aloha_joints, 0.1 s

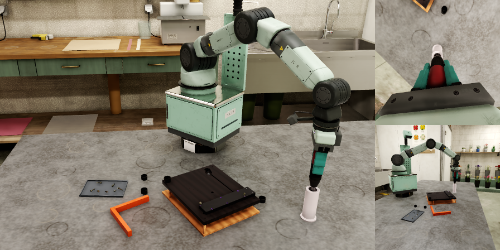R joints -68 58 7 63 -8 59 -40, 201 559 182, 0 -2 -100, -90 -44 0, 34. Camera 1141 840 712, -71 -58 -40, -63 78 0
[-1.186, 1.015, 0.123, 1.107, -0.136, 1.038, -0.704, 0.36]

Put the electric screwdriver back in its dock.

[-1.187, 1.038, 0.122, 1.112, -0.141, 1.008, -0.701, 0.25]
